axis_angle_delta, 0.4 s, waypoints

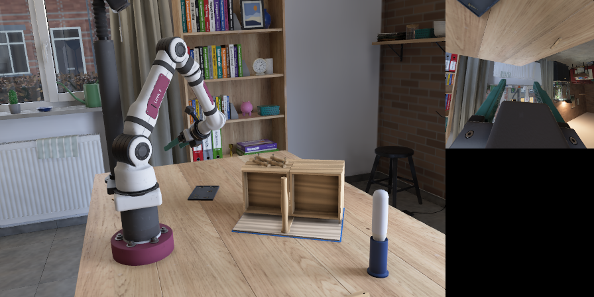R 160 376 200, -48 74 -46, -85 -51 7, 60. Camera -18 -1036 523, 24 94 -23, 96 -26 -6

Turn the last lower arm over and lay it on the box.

position: -15.2 3.4 -4.8; rotation: 0.61 0.62 0.49 5.1
